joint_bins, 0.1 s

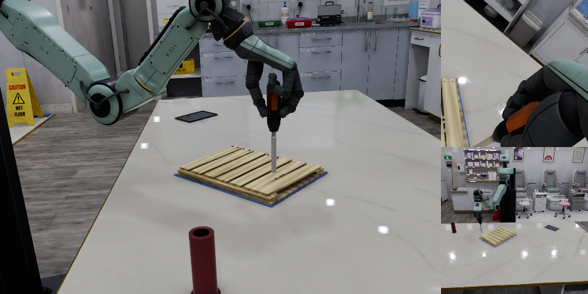R joints 12 45 90 17 -100 -20, 764 -73 218, 1 -1 -100, 96 28 1, 19, tips 17 37 148, 32 73 149, 8 76 150, -14 52 67. Torso joints 539. Base. Camera 870 -999 445, -23 92 -32, 97 22 -5

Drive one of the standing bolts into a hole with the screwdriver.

124 129 123 132 130 122 7 129 128 128 128 128 128 128 128 128 128 128 128 128 128 128 128
